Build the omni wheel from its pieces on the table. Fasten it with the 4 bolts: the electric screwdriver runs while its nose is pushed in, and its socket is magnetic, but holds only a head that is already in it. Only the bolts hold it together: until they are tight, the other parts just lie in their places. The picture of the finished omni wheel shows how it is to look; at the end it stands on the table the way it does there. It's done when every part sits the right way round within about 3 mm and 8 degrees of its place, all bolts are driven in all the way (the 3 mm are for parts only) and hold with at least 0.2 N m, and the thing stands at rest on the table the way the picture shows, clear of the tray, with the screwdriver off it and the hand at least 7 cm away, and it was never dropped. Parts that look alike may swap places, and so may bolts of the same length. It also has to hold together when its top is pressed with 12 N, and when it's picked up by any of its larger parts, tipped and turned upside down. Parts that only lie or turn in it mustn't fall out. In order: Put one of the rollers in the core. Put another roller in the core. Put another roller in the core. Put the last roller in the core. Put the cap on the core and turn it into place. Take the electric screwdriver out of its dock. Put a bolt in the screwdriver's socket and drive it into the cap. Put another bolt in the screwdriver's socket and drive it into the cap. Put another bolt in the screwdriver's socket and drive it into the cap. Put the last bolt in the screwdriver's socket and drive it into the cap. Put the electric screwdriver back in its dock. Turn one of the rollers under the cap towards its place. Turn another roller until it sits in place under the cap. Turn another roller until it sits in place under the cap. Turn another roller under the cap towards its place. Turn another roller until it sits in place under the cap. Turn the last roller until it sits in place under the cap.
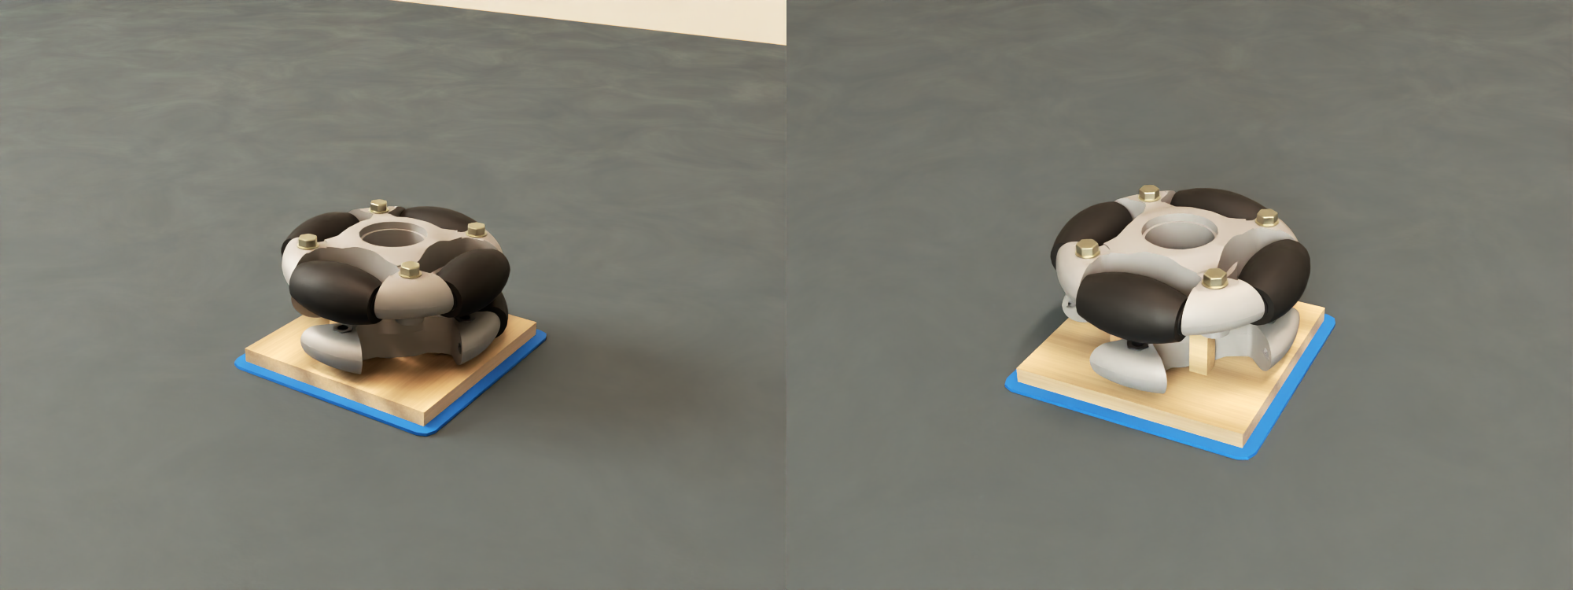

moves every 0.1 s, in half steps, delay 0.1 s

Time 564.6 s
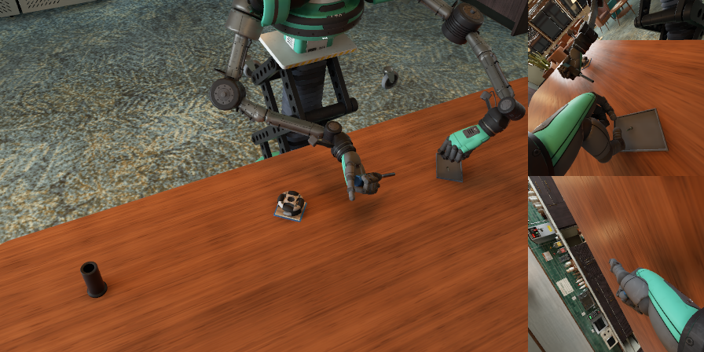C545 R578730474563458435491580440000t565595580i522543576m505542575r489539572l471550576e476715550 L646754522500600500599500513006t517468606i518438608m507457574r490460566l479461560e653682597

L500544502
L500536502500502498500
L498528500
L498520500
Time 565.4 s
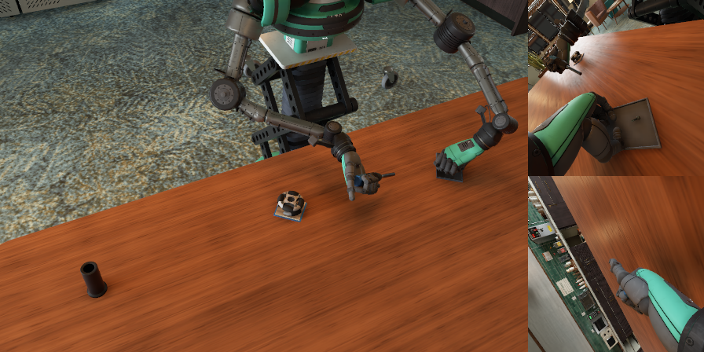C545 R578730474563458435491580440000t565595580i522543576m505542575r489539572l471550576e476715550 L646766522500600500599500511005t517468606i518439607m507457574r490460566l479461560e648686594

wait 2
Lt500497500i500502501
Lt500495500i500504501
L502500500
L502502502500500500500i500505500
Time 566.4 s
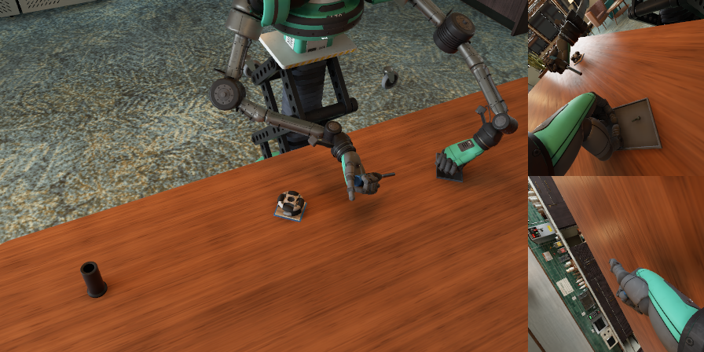C545 R578730474563458435491580440000t565595580i522543576m505542575r489539572l471550576e476716550 L646765522500600500599500511000t517462606i519447608m507457574r490460566l479461560e648687593

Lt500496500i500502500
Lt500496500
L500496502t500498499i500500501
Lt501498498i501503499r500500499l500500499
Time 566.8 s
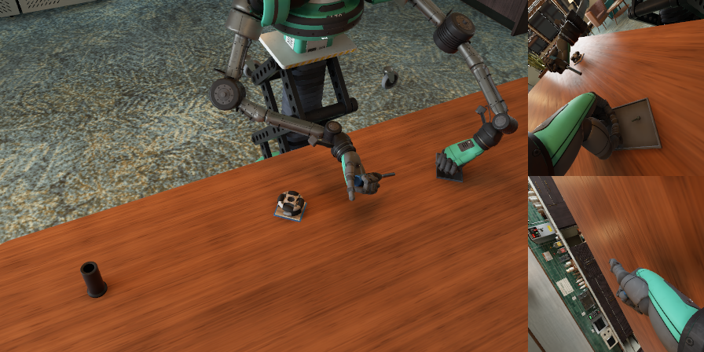C545 R578730474563458435491580440000t565595580i522543576m505542575r489539572l471550576e476716550 L646765522500600500599500511000t517460607i519448608m507457574r490460566l479461560e648686594

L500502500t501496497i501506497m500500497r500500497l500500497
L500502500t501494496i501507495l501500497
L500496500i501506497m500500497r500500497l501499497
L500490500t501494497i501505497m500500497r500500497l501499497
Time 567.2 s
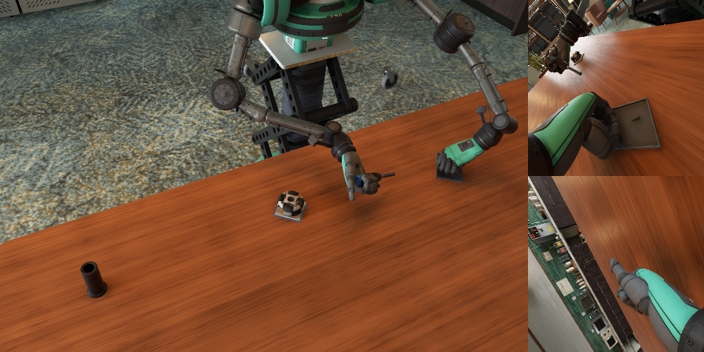C545 R578730474563458435491580440000t565595580i522543576m505542575r489539572l471550576e476716550 L647765522500600500599500511000t517460606i519450607m507457571r490460563l479461557e648686594

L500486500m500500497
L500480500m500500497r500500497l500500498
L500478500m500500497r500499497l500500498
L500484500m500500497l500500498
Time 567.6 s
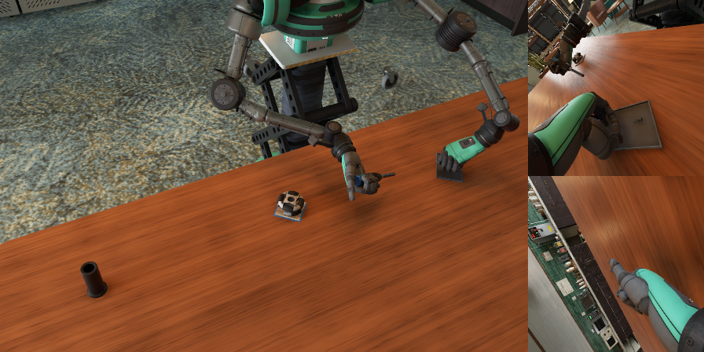C545 R578730474563458435491580440000t565595580i522543576m505542575r489539572l471550576e476715550 L647762522500600500599500511000t517460606i519450607m507456567r490460560l479460554e650685595

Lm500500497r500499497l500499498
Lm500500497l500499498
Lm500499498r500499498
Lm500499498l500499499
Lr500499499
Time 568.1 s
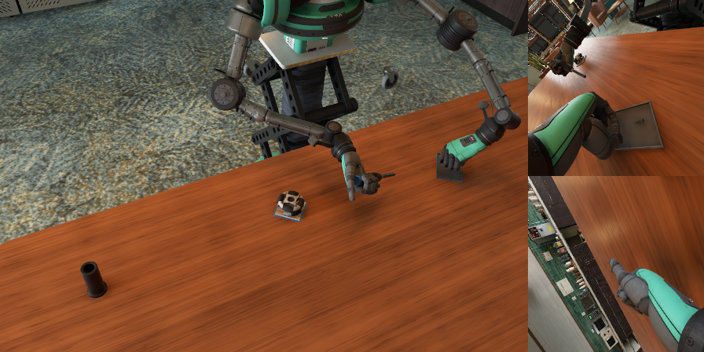C545 R578730474563458435491580440000t565595580i522543576m505542575r489539572l471550576e476716550 L647761522500600500599500511000t517460606i519450607m507455563r490458556l478458551e650685595

Lm500499499r500499499
Lr500498499
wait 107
L500498502
L502502512500506500500t501496498i501503498m500500502r500501502l500501501
L505504526500512500500t501499500i500498500m500501506r500501504l500501502
L507506537500516500500t500506501i499491501m499501508r500504507l501502507e517496520
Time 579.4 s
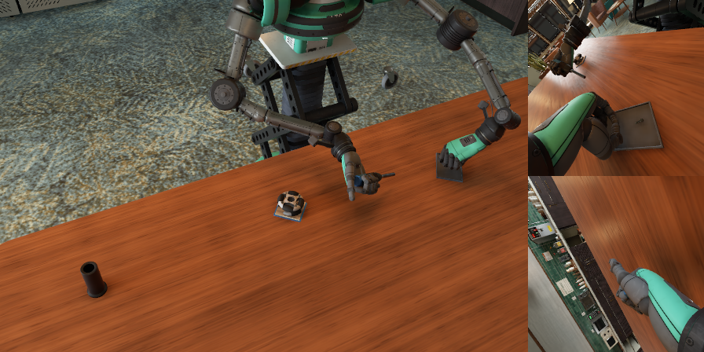C545 R578730474563458435491580440000t565595580i522543576m505542575r489539572l471550576e476716550 L647761524500600500600500508000t517460606i520449607m507455563r490457557l478459551e651685597

L509508541500518500500t500502500i499496500m499500507r500502508l501502505
L506510533500514500500t500507500i499492500m500500506l500501503
L503512522500510502500t500505500i499495500m500500502l500500502
L502514512m500500502l500500502
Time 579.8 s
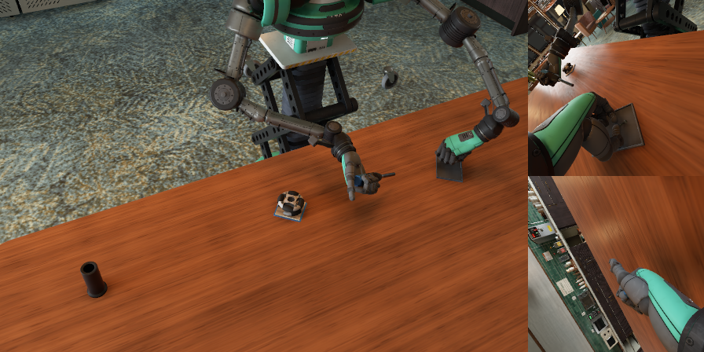C545 R578730474563458435491580440000t565595580i522543576m505542575r489539572l471550576e476716550 L648763531500600499600500497001t518464606i519441608m506456572r490460565l478461557e653685600

L501514504500502500500m500500501r500500501
L500508502
Lm500501501l500500501
hold
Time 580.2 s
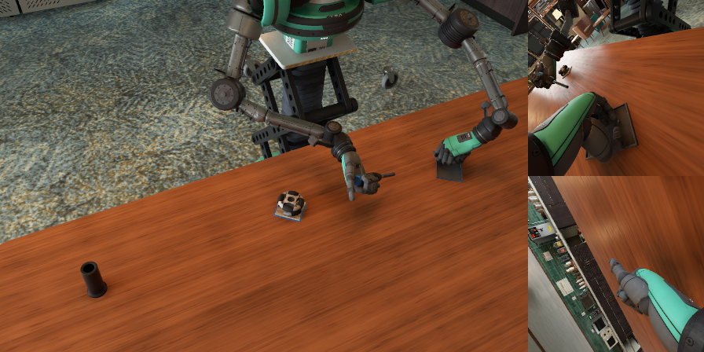C545 R578730474563458435491580440000t565595580i522543576m505542575r489539572l471550576e476716550 L649765532500600499600500495005t518468606i518439608m506457574r490460566l478461559e653686600

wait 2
Lt500498500i500501500
L500502500t500495500i501504500
hold
Li500504501
Li500504501
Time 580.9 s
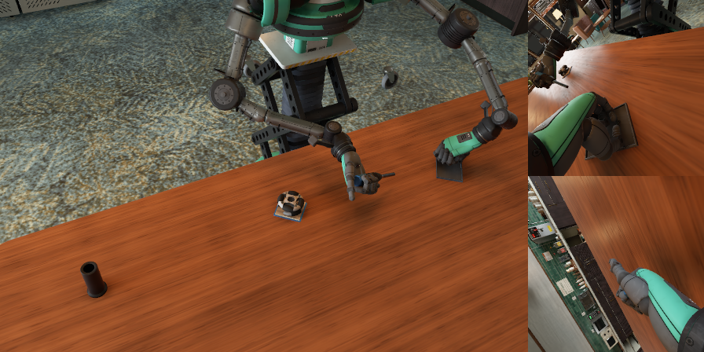C545 R578730474563458435491580440000t565595580i522543576m505542575r489539572l471550576e476716550 L648766532500600499600500495000t518463606i519443607m506457574r490460566l478461559e653686600

Lt500499500i500504501
Lt500499500i501505500
Lt500498500
Lt500496500i500503500
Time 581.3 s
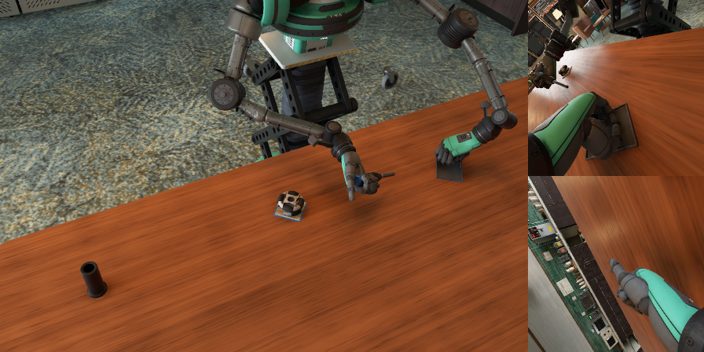C545 R578730474563458435491580440000t565595580i522543576m505542575r489539572l471550576e476716550 L648765532500600499600500495000t518462606i519448607m506457574r490460566l478461559e653686600

L500498502t500501500i500500501
Lt500499498i500502499r500500499
L500504500t501496497i501504497m500500497r500500497l501500498
Lt501494497i501506497
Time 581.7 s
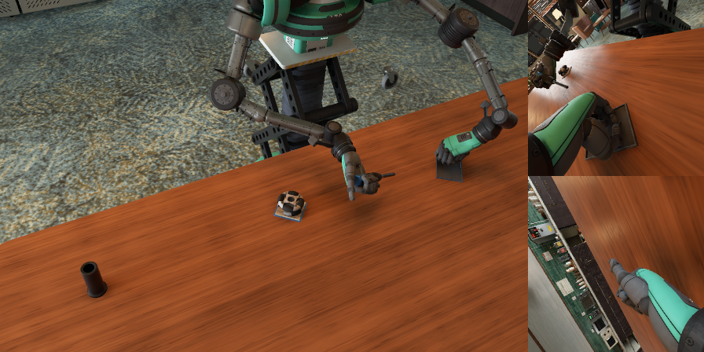C545 R578730474563458435491580440000t565595580i522543576m505542575r489539572l471550576e476716550 L648766532500600499600500495000t518462606i520448607m506457572r490460564l479461559e653686600

Lm500500497r500500497l501499497
Lt501494497m500500497r500500497
L502500502i501506497m500500497r500500497l500500498
L502498502m500500497r500500497l500500498
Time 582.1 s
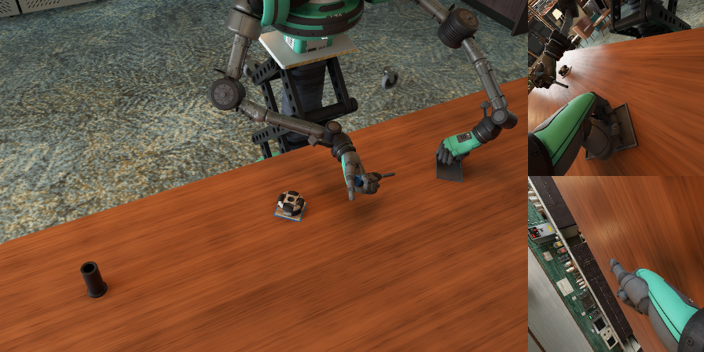C545 R578730474563458435491580440000t565595580i522543576m505542575r489539572l471550576e476716550 L648765532500600499600500495000t518461606i520449608m506457569r490460561l479460556e653686600

L502492500t500495498i500504497m500500497r500500497l500500498
L500488498t500496499i500503498m500500497l500499498
L498480500t500495498i500504497m500499498r500499498l500499498
L498476500i501505497m500499498
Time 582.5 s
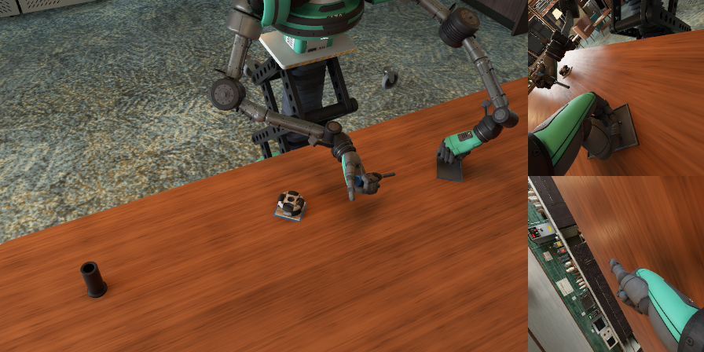C545 R578730474563458435491580440000t565595580i522543576m505542575r489539572l471550576e476716550 L649763532500600499600500495000t517461606i519448608m506456566r490460559l479459553e654685601

L500480500t501495497l500499498
Lt501494497i501506496m500499498r499499499
hold
Lr500499499l500500499
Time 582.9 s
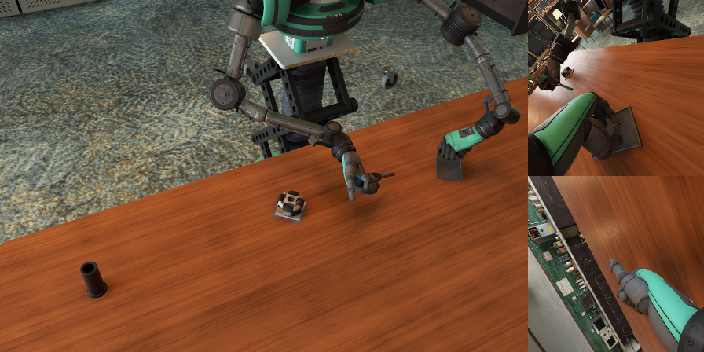C545 R578730474563458435491580440000t565595580i522543576m505542575r489539572l471550576e476716550 L649761532500600499600500495000t518461606i519448608m506455563r490458557l478458552e655684602

Lm500500499r500499499
hold
Lr500499499
L496498499500490500500t501492496i502508495
L491498495502474502500
L485498494502456502500t501491495i502509494
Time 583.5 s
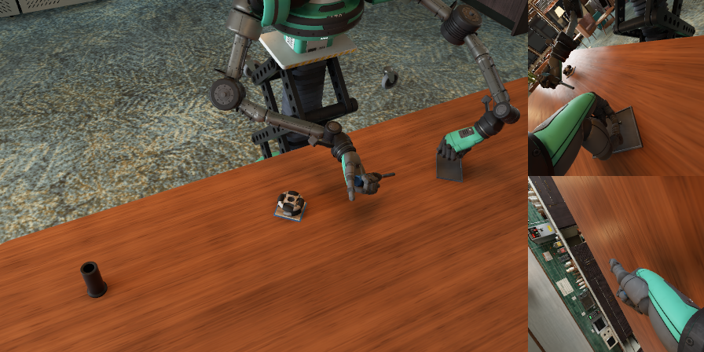C545 R578730474563458435491580440000t565595580i522543576m505542575r489539572l471550576e476716550 L648761531500600500600500504000t518460606i519448608m506455563r490457556l478458551e655684604

L481498492502444502500e524496545
L481496492503440504500
L481498492503438504500
L479498491503438504500
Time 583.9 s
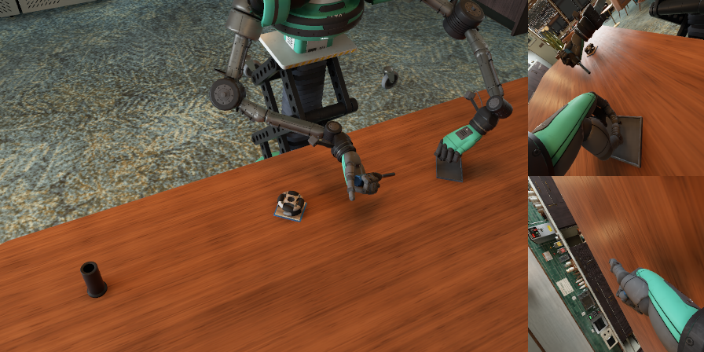C545 R578730474563458435491580440000t565595580i522543576m505542575r489539572l471550576e476716550 L644760529498600502589501545000t518460606i519448608m506455563r490457556l478458551e660684613

L479496491502438502500
L479498491502438502500
L481498490503438504500e514480528
L481498490503436504500
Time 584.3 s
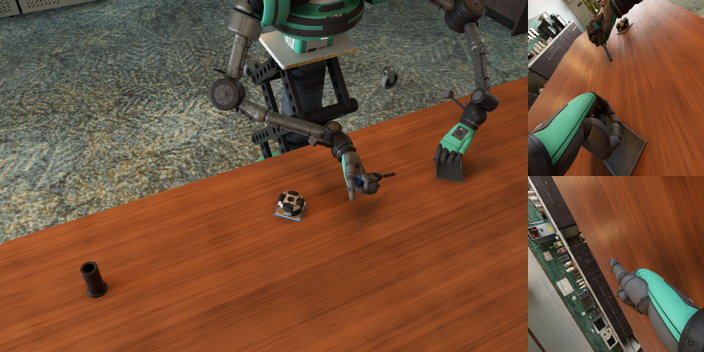C545 R578730474563458435491580440000t565595580i522543576m505542575r489539572l471550576e476716550 L639760527495600503560501580000t518460606i519448608m506455563r490457556l478458551e663682621

L481498490502436502500
L472500488501440508500
L463498483500442516500
L453500478497442525500
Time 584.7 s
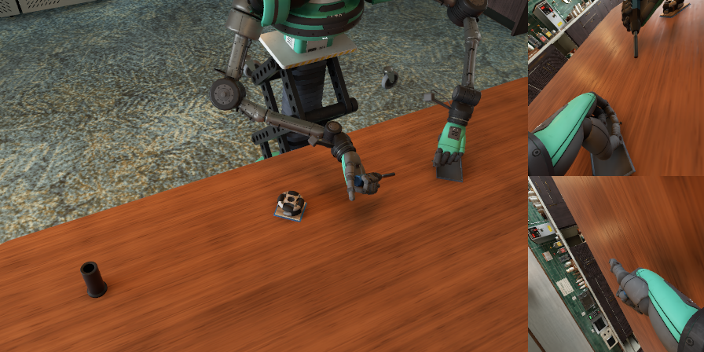C545 R578730474563458435491580440000t565595580i522543576m505542575r489539572l471550576e476716550 L634760524487599501520501598000t517460606i519449608m506455563r490457556l478458551e664679622

L444500475495444527500
L442498473494444529500
L440498474494444531500
L440500476494444531500
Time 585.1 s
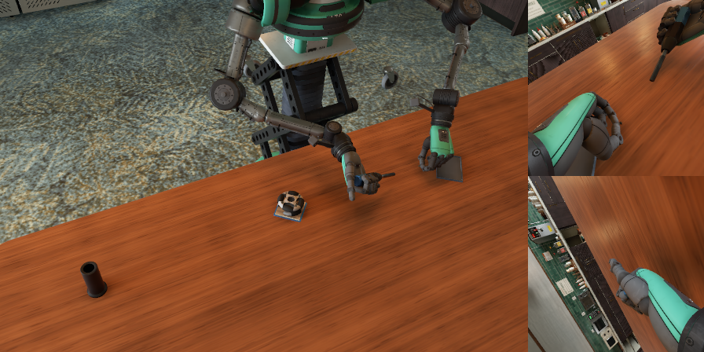C545 R578730474563458435491580440000t565595580i522543576m505542575r489539572l471550576e476716550 L621760518469594489479505598000t517460606i519449608m506455563r490457556l478458551e660689623

L438502476494446529500
L442500475493448527500
L446496475493454525500
L452494476496466517500
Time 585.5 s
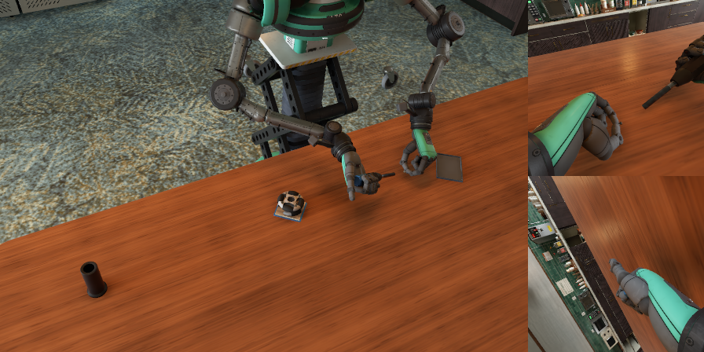C545 R578730474563458435491580440000t565595580i522543576m505542575r489539572l471550576e476716550 L608759512457586471445501583000t517460606i519449608m506455563r490457556l478458551e650703624

L461490479499484508500
L474490483
Le498500488
hold
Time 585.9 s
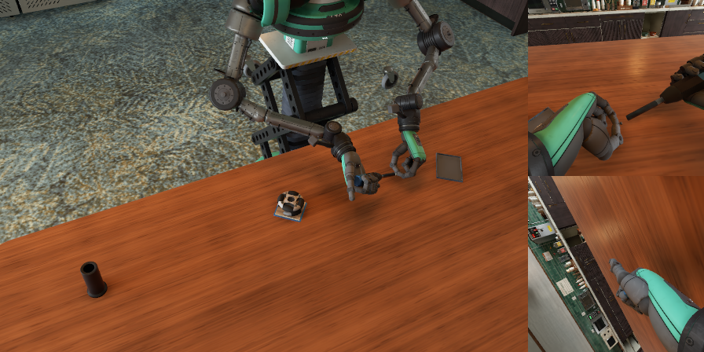C545 R578730474563458435491580440000t565595580i522543576m505542575r489539572l471550576e476716550 L602758508456584468439499579000t517460606i519449608m506455563r490457556l478458551e646707620

hold
hold
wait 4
Lt501491496
hold
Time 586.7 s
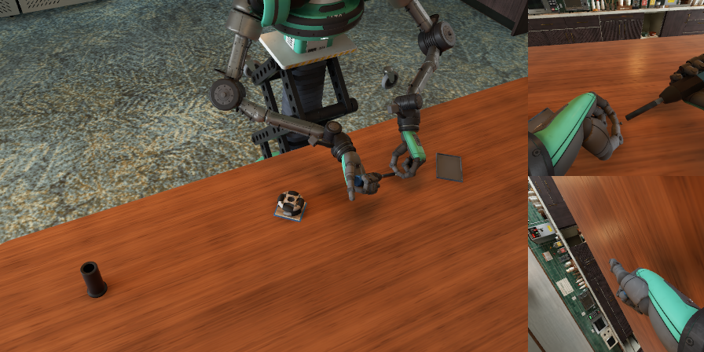C545 R578730474563458435491580440000t565595580i522543576m505542575r489539572l471550576e476716550 L603758508456584468439499579000t517460606i519449608m506455563r490457556l478458551e646706620

hold
hold
L500498500
hold
Lt501492495
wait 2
R503502504
R505508509
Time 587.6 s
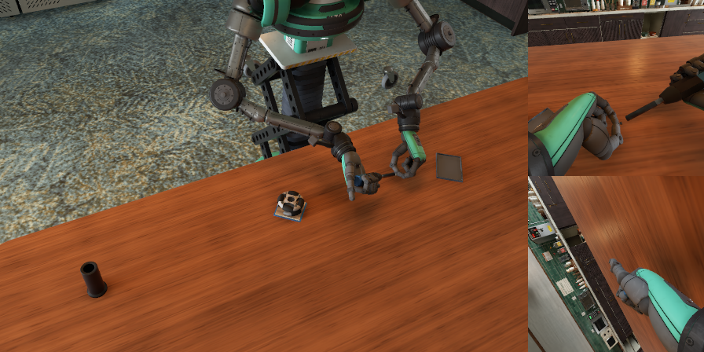C545 R578730474563458435491580440000t565595580i522543576m505542575r489539572l471550576e476716550 L603758508456584468439499579000t517460606i519448608m506455563r490457556l478458551e646706620

R508510511e506502499
R507504507
R504500503
R507502505
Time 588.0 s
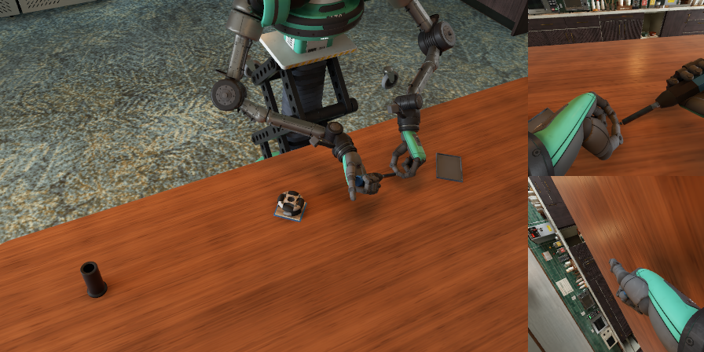C545 R579731475563458435491580440000t565595580i522543576m505542575r489539572l471550576e477716550 L603758508456584468439499579000t517460606i519448608m506455563r490457556l478458551e646706620

R507502505
R507502505
R506500503
R507500505
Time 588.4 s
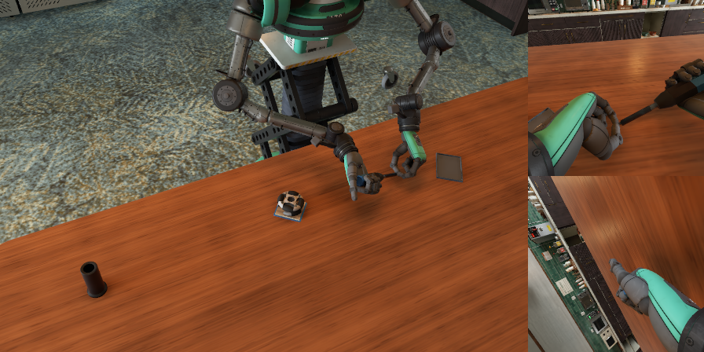C545 R580732476564458435491580440000t565595580i522543576m505542575r489539572l471550576e478717550 L603758508456584468439499579000t517460606i519448608m506455563r490457556l478458551e646706620

R506500503
R504500503
hold
hold
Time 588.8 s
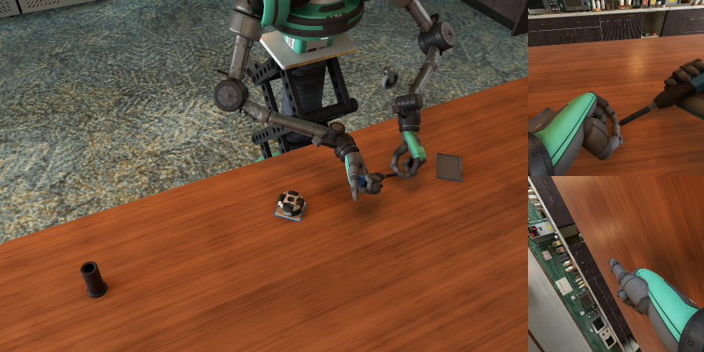C545 R581732476564459435491580440000t565595580i522543576m505542575r489539572l471550576e478717550 L603758509457584468439499579000t517460606i519448608m506455563r490457556l478458551e646706620

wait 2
R504500503
R507502505
hold
L494494499
R505500505
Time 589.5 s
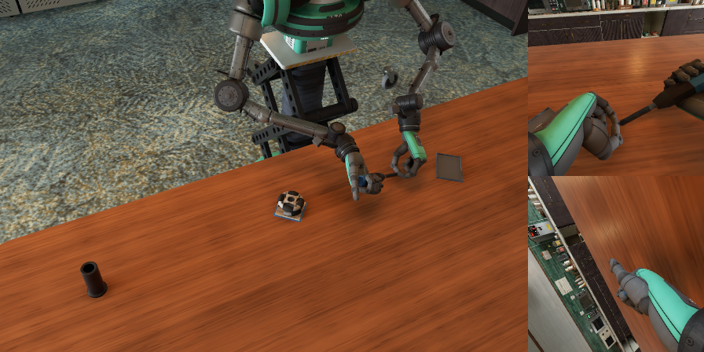C545 R581732476564459435491580440000t565595580i522543576m505542575r489539572l471550576e478717550 L603758509457584468439499579000t517460606i519448608m506455563r490457556l478458551e647706620

R507500505 Li502510493
hold
hold
hold
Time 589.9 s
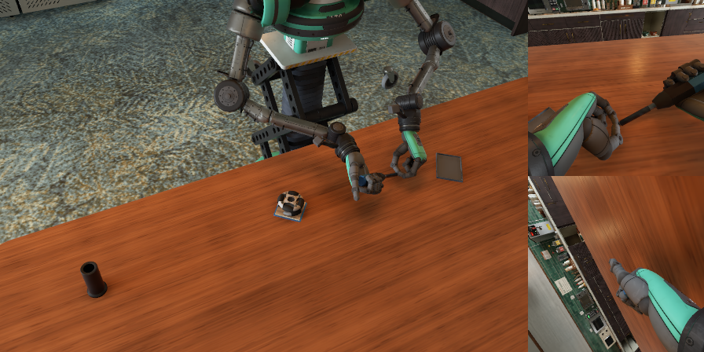C545 R581732476564459435491580440000t565595580i522543576m505542575r489539572l471550576e479717550 L603758509457584468439499579000t517460606i520448608m506455563r490457556l478458551e647706621

R505500505
Lt502492496
L494494497498500500500
R505502505
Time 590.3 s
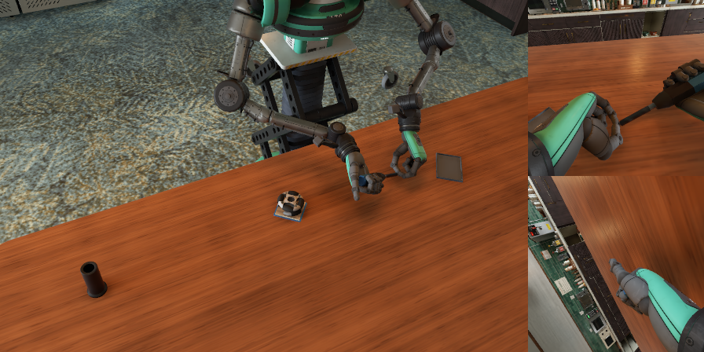C545 R581732476564459436491580440000t565595580i522543576m505542575r489539572l471550576e479717550 L603758509457584468439499579000t517460606i520448608m506455563r490457556l478458551e647706621

hold
R507502505
hold
R501498504
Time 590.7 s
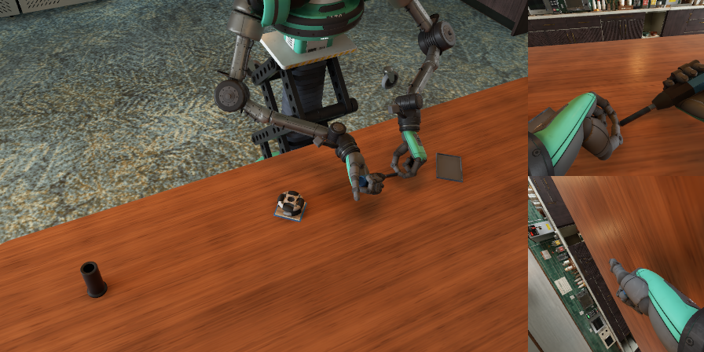C545 R582733476564459436491580440000t565595580i522543576m505542575r489539572l471550576e479717550 L604758509457584468439499579000t517460606i520448608m506455563r490457556l478458551e646706621

R494496501 L492494497
R492494499
R492494497
R494496497
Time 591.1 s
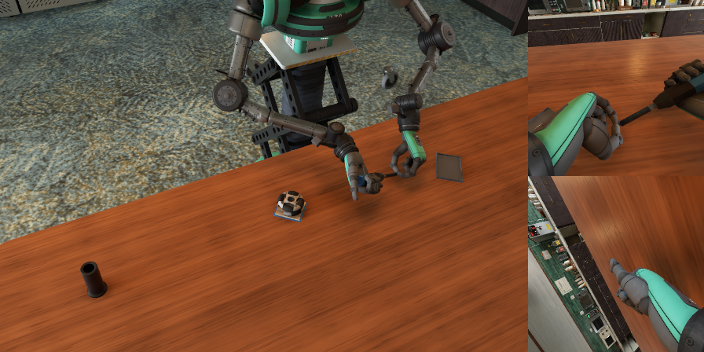C545 R580732476564459435491580440000t565595580i522543576m505542575r489539572l471550576e478717550 L603757508457584467439499579000t517460606i520448608m506455563r490457556l478458551e646707620

hold
hold
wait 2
R498498500
R496496499
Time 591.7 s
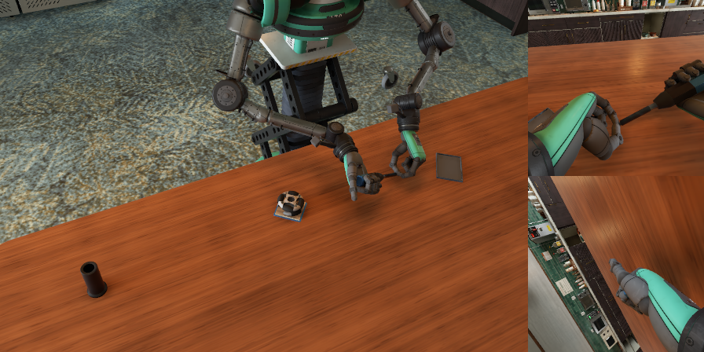C545 R580732476563458435491580440000t565595580i522543576m505542575r489539572l471550576e477717551 L602757508457584467439499579000t518460606i520448608m506455563r490457556l478458551e646707620

R494496497
R493494495
R491492493
R489492491
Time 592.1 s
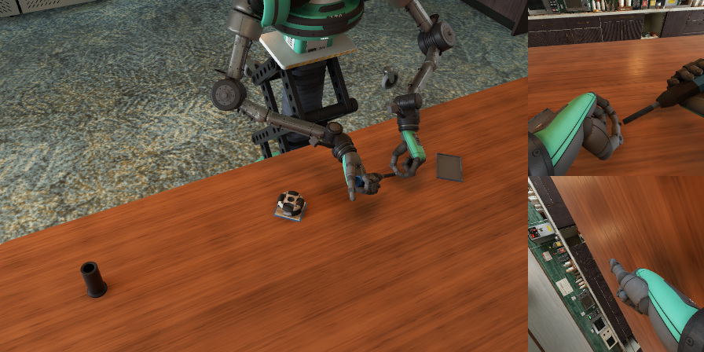C545 R578731475563458435491580440000t565595580i522543576m505542575r489539572l471550576e476716550 L602757508457584467439499579000t518460606i520448608m506455563r490457556l478458551e646707620

R489492491
R493494493 L500500500
hold
hold
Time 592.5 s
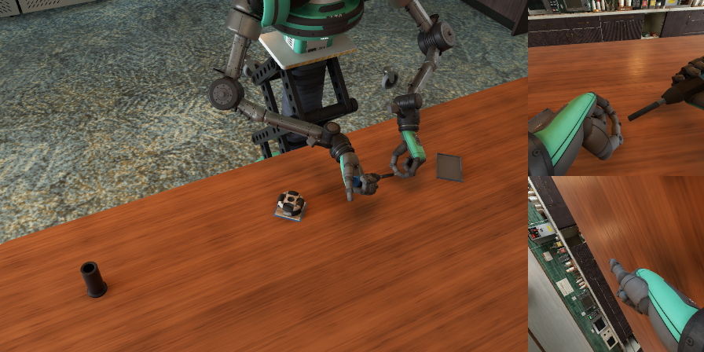C545 R577730473563458435491580440000t565595580i522543576m505542575r489539572l471550576e475715550 L603758508457584467439499579000t518460606i520448608m506455563r490457556l478458551e646707620

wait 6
Li502510492
hold
hold
hold
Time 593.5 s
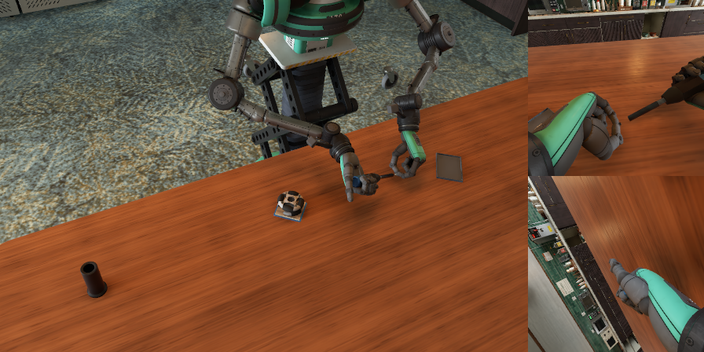C545 R576730473563458435491580440000t565595580i522543576m505542575r489539572l471550576e475715550 L603758508457584467439499579000t517460606i519448608m506455563r490457556l478458551e646707620

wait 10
R500500502
R505500507
R509502511
R511502511
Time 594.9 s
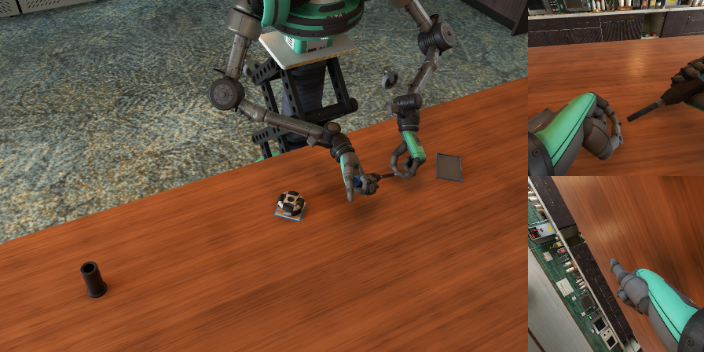C545 R577730474563458435491580440000t565595580i522543576m505542575r489539572l471550576e476716550 L603758508457584467439499579000t517460606i519448608m506455563r490457556l478458551e646707620

R509504509
R507502507
R505502505
R504500503
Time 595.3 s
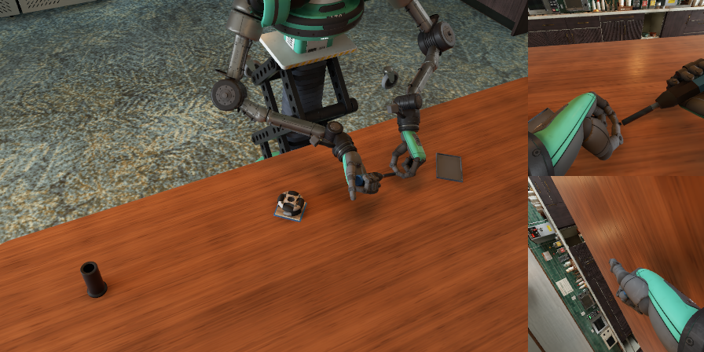C545 R579731476563458435491580440000t565595580i522543576m505542575r489539572l471550576e477717551 L603758508457584467439499579000t517460606i519448608m506455563r490457556l478458551e646707620

R504500503
R506498503
R506500503
R506500503e503498496
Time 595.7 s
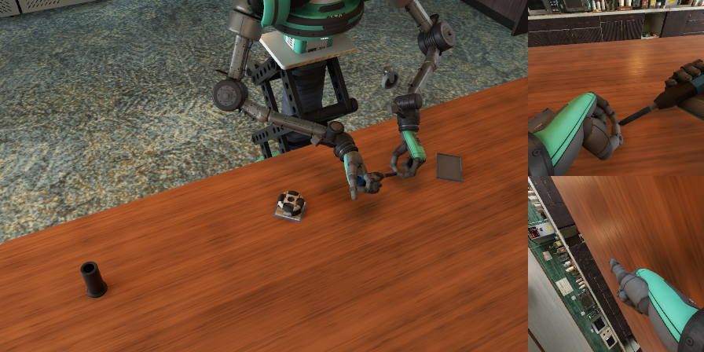C545 R580732476564458435491580440000t565595580i522543576m505542575r489539572l471550576e478717551 L603758508457584467439499579000t517460606i519448608m506455563r490457556l478458551e646707620

R507502505
hold
Lt501493497
hold
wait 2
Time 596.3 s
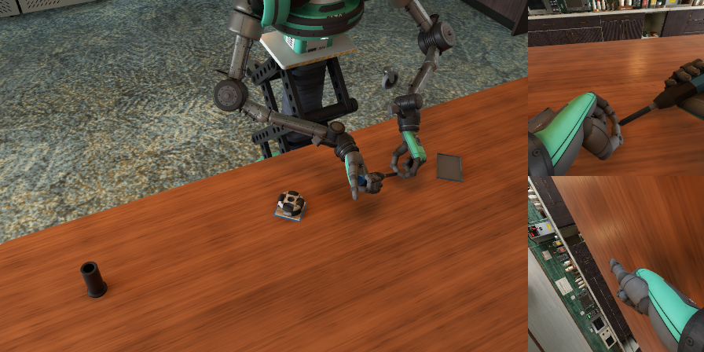C545 R581732476564459435491580440000t565595580i522543576m505542575r489539572l471550576e478717550 L603758509457584467439499579000t517460606i519448608m506455563r490457556l478458551e646707621

hold
R504500503
R505500505
R505500505
R505502505
hold
R505502505
hold
R505500505
R505500505
R507500505
R507502505
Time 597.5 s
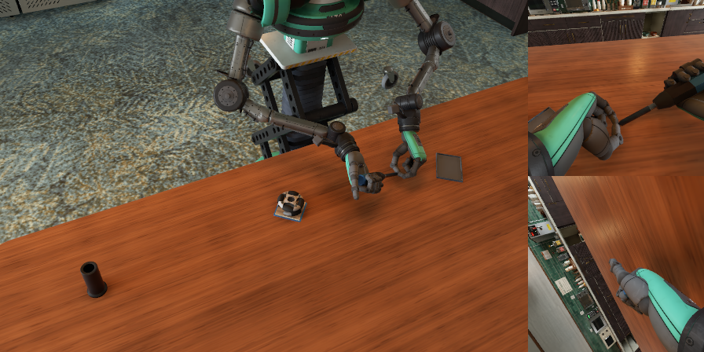C545 R581732477564459435491579440000t565595580i522543576m505542575r489539572l471550576e478717550 L603758509457584467439499579000t517460606i519448608m506455563r490457556l478458551e646706621

hold
R505502507
hold
hold
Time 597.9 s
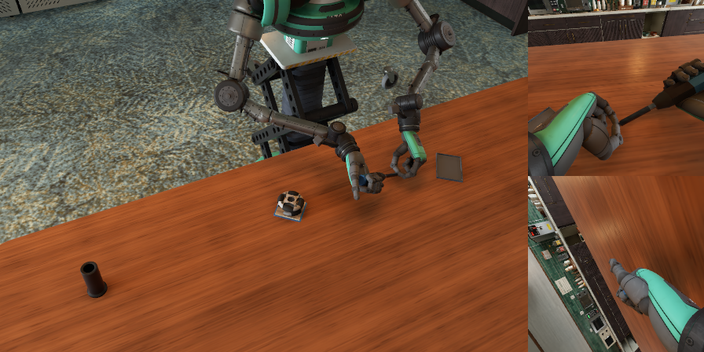C545 R582732477564459436491579440000t565595580i522543576m505542575r489539572l471550576e479717551 L603758509457584467439499579000t517460606i519448608m506455563r490457556l478458551e646706621

hold
R498498502
R492496499
R488496498
